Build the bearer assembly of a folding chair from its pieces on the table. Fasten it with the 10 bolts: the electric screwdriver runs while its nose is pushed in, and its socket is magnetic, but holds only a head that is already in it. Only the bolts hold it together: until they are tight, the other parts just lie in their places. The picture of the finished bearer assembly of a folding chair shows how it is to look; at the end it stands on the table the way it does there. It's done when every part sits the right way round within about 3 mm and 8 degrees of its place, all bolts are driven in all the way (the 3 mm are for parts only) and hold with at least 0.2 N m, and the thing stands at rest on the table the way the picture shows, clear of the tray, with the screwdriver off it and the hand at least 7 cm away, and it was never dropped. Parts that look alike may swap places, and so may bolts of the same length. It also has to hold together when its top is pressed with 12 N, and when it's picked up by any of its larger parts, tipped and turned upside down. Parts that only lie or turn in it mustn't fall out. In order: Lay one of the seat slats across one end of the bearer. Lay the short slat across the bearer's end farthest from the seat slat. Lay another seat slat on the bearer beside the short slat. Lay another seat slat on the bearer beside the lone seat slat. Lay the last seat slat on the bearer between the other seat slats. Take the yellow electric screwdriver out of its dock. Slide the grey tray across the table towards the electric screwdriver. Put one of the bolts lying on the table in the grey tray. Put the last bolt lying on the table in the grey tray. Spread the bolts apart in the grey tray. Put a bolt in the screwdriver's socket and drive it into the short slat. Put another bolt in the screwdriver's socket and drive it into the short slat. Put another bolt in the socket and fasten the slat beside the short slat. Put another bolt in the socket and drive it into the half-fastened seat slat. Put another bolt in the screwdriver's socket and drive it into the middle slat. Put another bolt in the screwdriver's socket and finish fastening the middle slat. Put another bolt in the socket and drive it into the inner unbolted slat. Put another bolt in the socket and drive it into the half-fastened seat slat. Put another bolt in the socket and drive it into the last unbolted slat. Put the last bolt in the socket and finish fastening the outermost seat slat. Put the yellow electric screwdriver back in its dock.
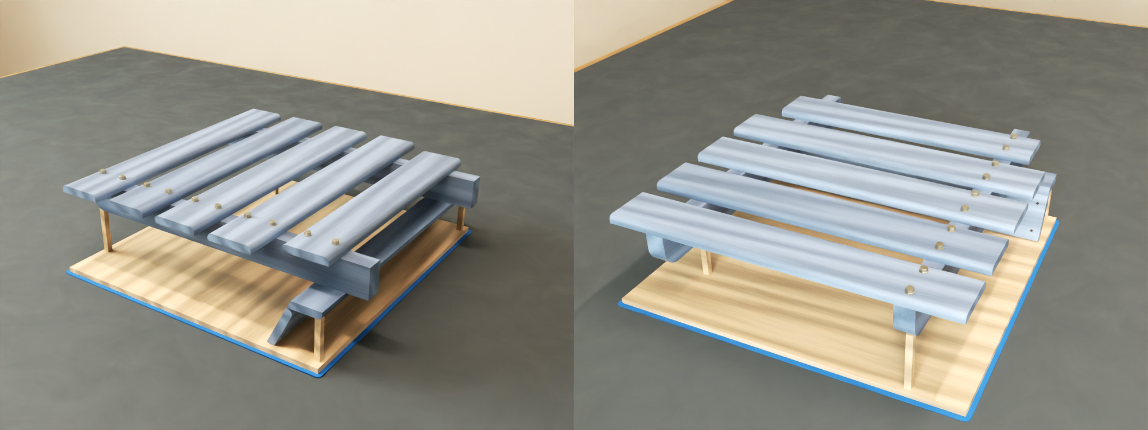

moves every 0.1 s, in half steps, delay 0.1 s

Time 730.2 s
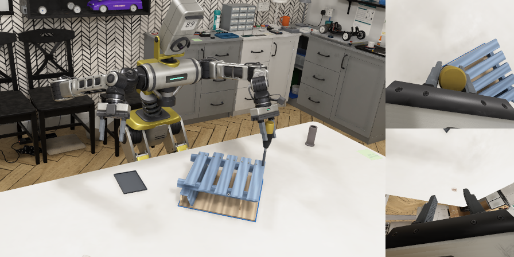C526 R446678584500584446599494491060e386657646 L595684621526590465419500441036e589646711

L500460504
L504462508500498500500
L517462523500496500500
L534468547500492500500
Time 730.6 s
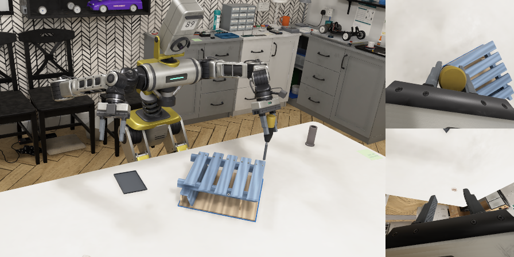C526 R446678584501584445599494491060e386657646 L595676622526590465420501440036e588642711

L549480568500488500500
L559488582500484500500
L561494588500482500500
L563498590500482500500
